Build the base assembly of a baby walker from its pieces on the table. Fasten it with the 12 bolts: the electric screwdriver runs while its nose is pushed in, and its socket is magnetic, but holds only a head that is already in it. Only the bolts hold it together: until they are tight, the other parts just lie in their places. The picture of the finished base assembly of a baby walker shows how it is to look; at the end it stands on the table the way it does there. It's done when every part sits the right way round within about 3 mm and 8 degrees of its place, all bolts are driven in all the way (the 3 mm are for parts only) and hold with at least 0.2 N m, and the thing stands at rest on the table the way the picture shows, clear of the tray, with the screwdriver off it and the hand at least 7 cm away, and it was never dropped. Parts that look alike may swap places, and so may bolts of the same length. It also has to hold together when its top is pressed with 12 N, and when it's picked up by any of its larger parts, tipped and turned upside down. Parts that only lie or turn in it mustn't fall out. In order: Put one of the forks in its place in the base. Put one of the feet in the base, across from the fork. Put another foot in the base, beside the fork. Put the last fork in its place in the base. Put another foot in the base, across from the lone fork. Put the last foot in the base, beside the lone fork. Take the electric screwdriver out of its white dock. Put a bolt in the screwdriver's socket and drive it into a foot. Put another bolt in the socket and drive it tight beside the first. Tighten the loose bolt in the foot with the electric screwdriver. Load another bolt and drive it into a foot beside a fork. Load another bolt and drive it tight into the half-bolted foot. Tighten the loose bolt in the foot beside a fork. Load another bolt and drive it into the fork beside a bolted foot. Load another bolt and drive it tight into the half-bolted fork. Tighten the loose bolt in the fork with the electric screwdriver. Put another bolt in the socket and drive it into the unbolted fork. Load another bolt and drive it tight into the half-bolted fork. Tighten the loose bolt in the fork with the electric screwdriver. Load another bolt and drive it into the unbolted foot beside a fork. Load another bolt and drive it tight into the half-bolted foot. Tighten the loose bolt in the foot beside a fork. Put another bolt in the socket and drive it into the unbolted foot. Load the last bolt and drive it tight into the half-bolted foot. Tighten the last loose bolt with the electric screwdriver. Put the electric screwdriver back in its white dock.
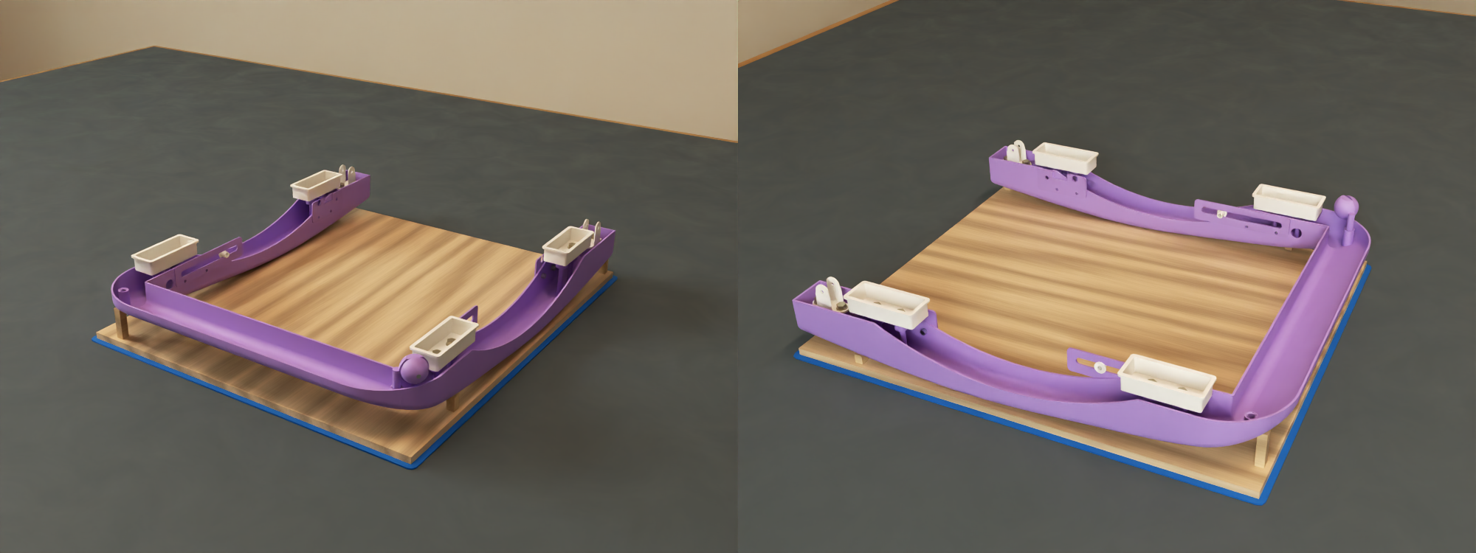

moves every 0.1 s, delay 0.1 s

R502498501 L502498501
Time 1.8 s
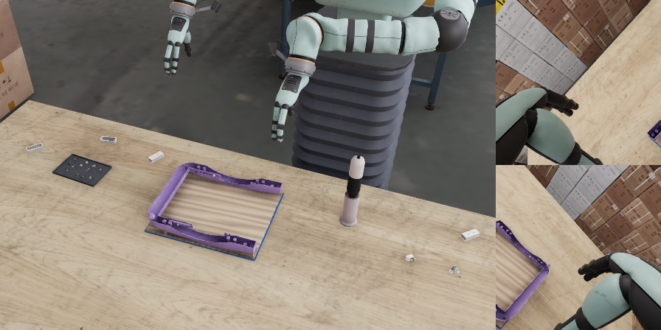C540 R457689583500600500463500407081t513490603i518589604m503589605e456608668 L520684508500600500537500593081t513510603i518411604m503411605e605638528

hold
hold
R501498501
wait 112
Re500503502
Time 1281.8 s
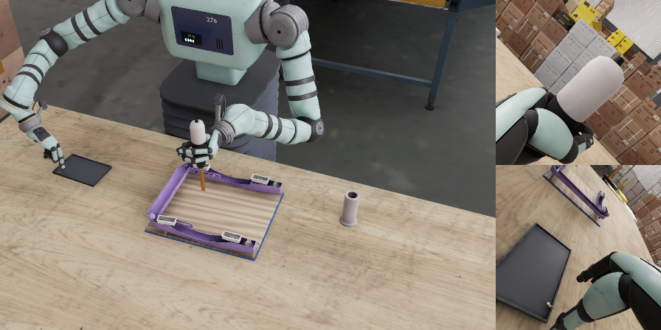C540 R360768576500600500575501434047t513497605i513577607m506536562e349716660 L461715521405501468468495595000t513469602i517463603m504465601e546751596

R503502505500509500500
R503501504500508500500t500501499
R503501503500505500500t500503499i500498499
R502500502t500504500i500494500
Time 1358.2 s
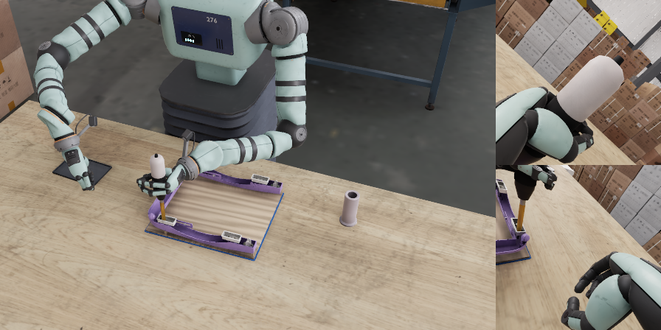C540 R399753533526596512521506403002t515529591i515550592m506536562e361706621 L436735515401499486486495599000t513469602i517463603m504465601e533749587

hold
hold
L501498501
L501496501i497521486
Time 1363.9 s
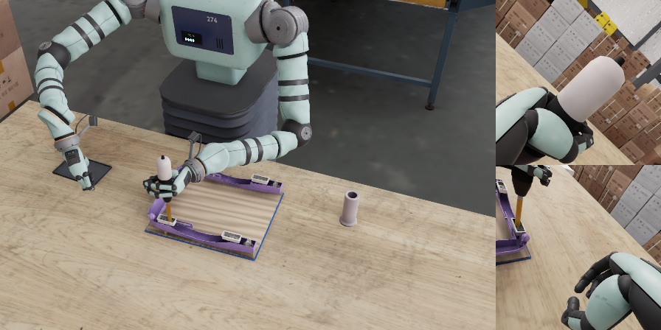C540 R399753533526596512521506403002t515529591i515550592m506536562e361706621 L440735514401498486486495599000t513469602i517463603m504465601e537748587

L501502500
hold
L501502500
hold
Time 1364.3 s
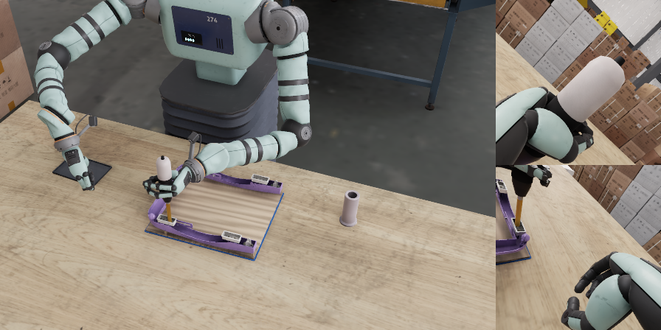C540 R399753533526596512521506403002t515529591i515550592m506536562e361706621 L440736514401498486486495599000t513469602i517463603m504465601e536749587

hold
hold
hold
hold
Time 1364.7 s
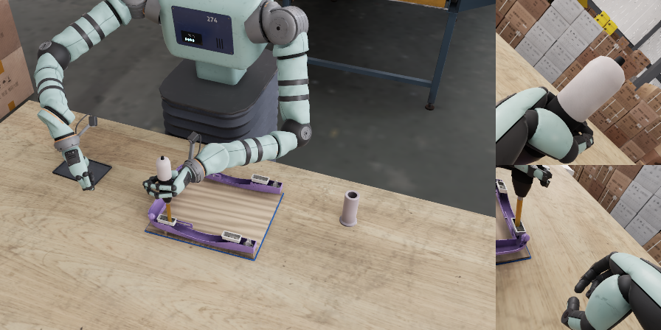C540 R399753533526596512521506403002t515529591i515550592m506536562e361706620 L440736514401498486486495599000t513469602i517463603m504465601e536749587

L501502501
L501502501
hold
L501501500
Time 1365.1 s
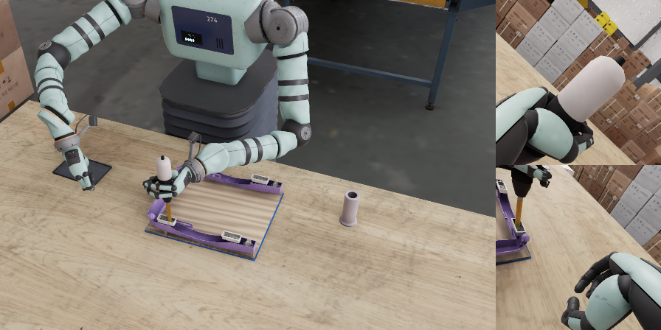C540 R399753533526596512521506403002t515529591i515550592m506536562e361706620 L440736514401498486486495599000t513469602i517463603m504465601e536749587

hold
L500500500
L501498500
L501497500500500500500
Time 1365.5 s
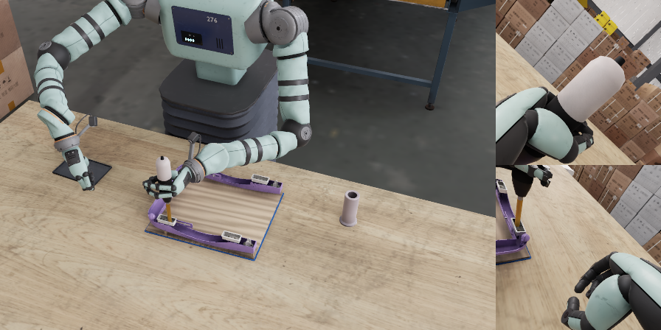C540 R399753533526596512521506403002t515529591i515550592m506536562e361706620 L439736513401498486486495599000t513469602i517463603m504465601e536748587

L501497501
hold
hold
hold
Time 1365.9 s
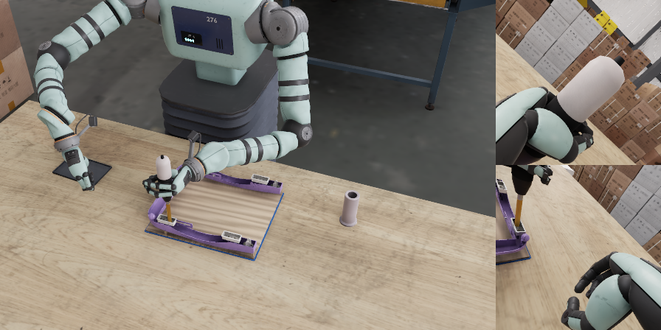C540 R399753533526596512521506403002t515529591i515550592m506536562e361706621 L440735513401499486486495599000t513469602i517463603m504465601e537748586

hold
hold
hold
hold
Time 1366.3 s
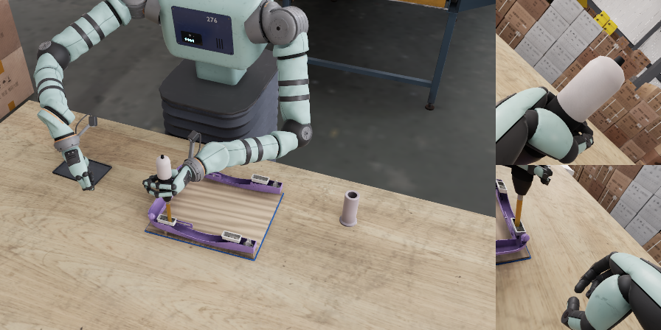C540 R399753533526596512521506403002t515529591i515550592m506536562e361706621 L440735513401499486486495599000t513469602i517463603m504465601e537748586

hold
hold
hold
hold
